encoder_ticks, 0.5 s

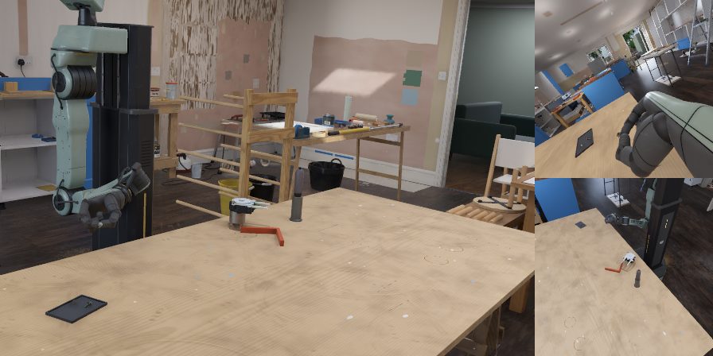R joints -95 -8 127 -65 -88 132, 270 418 100, 46 77 -43, 86 -51 0, 0, tips 22 48 128, 25 65 131, 8 54 76, -13 52 67. Torso joints 505. Base. Camera 1176 1715 615, -76 -61 -22, -63 77 7
967,1955,3492,1304,1048,3548,0,22,48,128,25,65,131,8,54,76,-13,52,67,505,0,0,2048

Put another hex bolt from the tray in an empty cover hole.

825,1862,3528,1179,1010,3706,0,23,54,125,26,59,128,8,53,76,-13,51,68,505,0,0,2048
